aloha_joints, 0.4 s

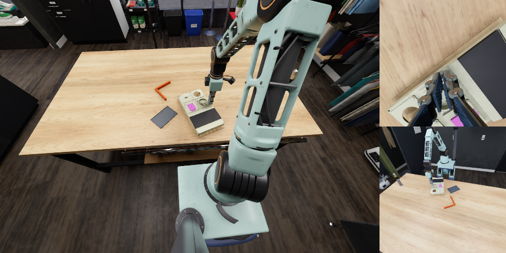R joints 19 33 16 109 -13 40 -81, 494 -46 839, -1 0 -100, -100 7 1, 5. Torso joints 308. Base. Camera -13 129 1427, 50 -5 -87, -9 -100 0
[0.327, 0.578, 0.282, 1.901, -0.235, 0.697, -1.406, 0.04, 0.308, 0.000, 0.000, 0.000]

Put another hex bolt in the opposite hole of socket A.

[0.325, 0.587, 0.279, 1.901, -0.238, 0.688, -1.403, 0.00, 0.308, 0.000, 0.000, 0.000]
